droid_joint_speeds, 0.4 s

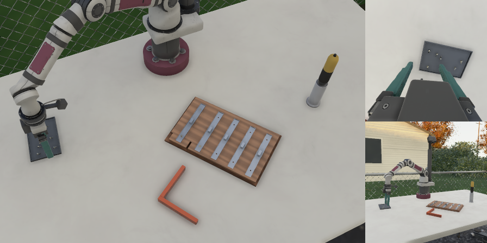R joints 66 59 64 -18 62 7, 215 -494 47, 1 -6 -100, -100 -1 -1, 70. Camera 942 -367 1071, -51 23 -83, 42 91 0

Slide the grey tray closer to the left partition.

[0.28, 0.42, -0.87, -0.20, 0.51, -0.20, 0.12]
